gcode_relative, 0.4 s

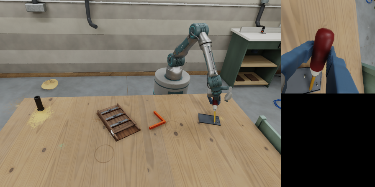R 508 204 845, -21 44 -87, 47 83 31, 32. Base. Camera 1516 -536 1654, -82 12 -56, 13 99 3

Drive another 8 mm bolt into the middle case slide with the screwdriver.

G91 G1 X3.0 Y-1.6 Z-1.3 A1.0 B0.0 C-0.7 S23.4
